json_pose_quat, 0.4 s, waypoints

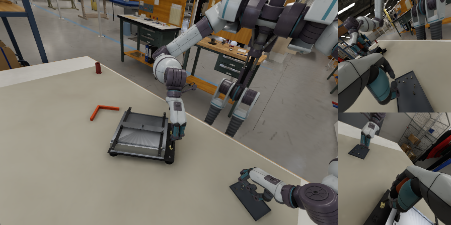R 601 -73 137, 1 0 -100, 70 71 1, 22, tips 21 33 153, 33 77 154, 9 73 154. L 562 290 57, -5 -15 -99, 33 93 -16, 1, tips 24 -43 133, 27 -75 135, 8 -54 93. Base. Camera 1074 167 652, -68 -42 -60, -61 78 15
{"right": {"position": [0.601, -0.073, 0.137], "rotation": [0.002, 0.381, 0.925, 0.003], "gripper": 0.022, "thumb": [0.021, 0.033, 0.153], "index": [0.033, 0.077, 0.154], "middle": [0.009, 0.073, 0.154]}, "left": {"position": [0.562, 0.290, 0.057], "rotation": [0.013, -0.168, -0.983, 0.079], "gripper": 0.001, "thumb": [0.024, -0.043, 0.133], "index": [0.027, -0.075, 0.135], "middle": [0.008, -0.054, 0.093]}, "base": [0.000, 0.000, 0.000]}

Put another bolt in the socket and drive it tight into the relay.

{"right": {"position": [0.600, -0.077, 0.136], "rotation": [0.002, 0.381, 0.925, 0.005], "gripper": 0.007, "thumb": [0.025, 0.059, 0.145], "index": [0.031, 0.061, 0.148], "middle": [0.009, 0.068, 0.151]}, "left": {"position": [0.561, 0.290, 0.056], "gripper": 0.002, "thumb": [0.025, -0.043, 0.133], "middle": [0.009, -0.054, 0.093]}}
